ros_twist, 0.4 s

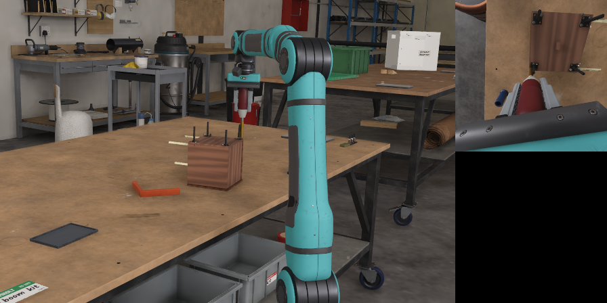R 538 -454 265, 0 0 -100, 90 44 0, 35. Base. Camera -501 1337 555, 51 -83 -21, -85 -53 3

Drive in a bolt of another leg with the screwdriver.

twist: {linear: {x: 0.000, y: 0.000, z: 0.000}, angular: {x: 0.00, y: 0.00, z: 0.00}}
gripper: {position: 0.000}
cmd_vel: {linear: {x: 0.000, y: 0.000}, angular: {z: 0.000}}
